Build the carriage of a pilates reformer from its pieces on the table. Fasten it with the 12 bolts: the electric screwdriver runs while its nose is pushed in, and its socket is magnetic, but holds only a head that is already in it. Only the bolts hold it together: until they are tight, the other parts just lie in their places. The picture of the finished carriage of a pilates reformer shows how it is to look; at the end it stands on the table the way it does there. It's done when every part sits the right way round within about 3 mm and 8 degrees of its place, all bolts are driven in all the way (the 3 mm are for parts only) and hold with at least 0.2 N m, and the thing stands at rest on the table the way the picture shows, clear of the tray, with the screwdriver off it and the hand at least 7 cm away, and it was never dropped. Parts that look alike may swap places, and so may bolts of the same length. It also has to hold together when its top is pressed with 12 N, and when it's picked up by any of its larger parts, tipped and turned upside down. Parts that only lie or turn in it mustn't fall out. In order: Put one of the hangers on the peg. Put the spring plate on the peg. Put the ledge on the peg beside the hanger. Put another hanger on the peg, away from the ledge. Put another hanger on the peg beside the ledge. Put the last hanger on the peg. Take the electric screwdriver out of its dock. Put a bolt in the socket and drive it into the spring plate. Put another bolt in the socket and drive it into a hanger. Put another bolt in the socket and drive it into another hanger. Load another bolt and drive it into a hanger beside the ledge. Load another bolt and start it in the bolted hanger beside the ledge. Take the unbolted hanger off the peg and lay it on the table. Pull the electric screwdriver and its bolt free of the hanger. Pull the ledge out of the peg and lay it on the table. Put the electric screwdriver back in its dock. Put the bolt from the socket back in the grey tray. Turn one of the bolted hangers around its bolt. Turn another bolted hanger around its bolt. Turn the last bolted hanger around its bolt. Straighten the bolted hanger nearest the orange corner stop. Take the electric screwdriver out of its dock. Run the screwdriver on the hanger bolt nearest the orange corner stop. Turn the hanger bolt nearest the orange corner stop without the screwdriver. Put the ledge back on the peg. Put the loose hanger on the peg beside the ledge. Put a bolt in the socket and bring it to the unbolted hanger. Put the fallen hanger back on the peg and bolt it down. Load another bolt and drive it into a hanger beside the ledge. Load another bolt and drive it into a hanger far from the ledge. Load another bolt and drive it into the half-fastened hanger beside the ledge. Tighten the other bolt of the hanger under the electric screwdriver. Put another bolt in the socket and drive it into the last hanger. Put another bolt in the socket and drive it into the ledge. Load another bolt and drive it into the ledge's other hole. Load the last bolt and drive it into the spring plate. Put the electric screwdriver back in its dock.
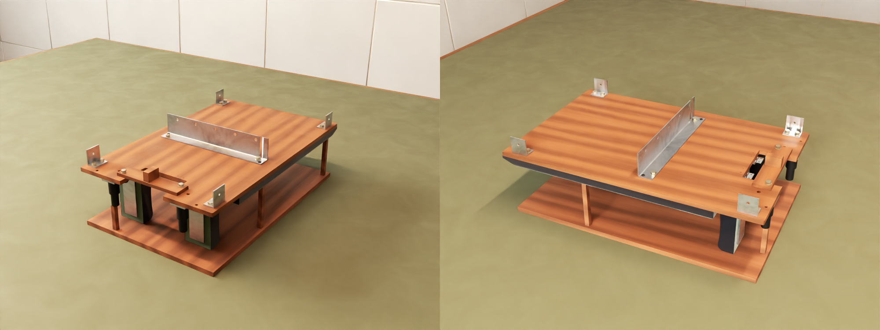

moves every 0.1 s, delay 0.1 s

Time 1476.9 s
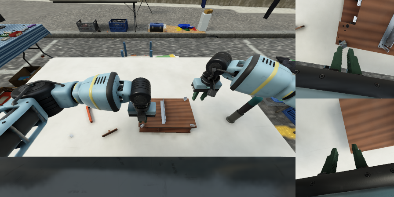C552 R567614337501600501400501501034e620557281 L494621308500600501600500497013e417566300

hold
hold
hold
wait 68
L500500500500500500521
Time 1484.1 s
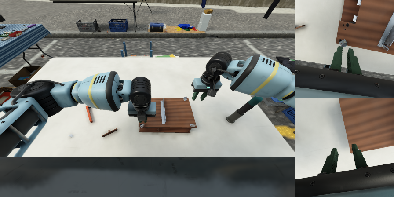C552 R567614337501600501400501501034e620557281 L494621308500600501600500497013e417566300

L500500500500498500500
L500501500500494500500
L500503499500487500500
L499504499500480500500
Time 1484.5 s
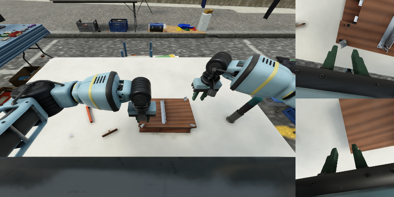C552 R567614337501600501400501501034e620557281 L494621308500600501600500507034e417567299

L499505499500473500500
L499506499500467500500
L499506499500467500500
L499505499500470500500
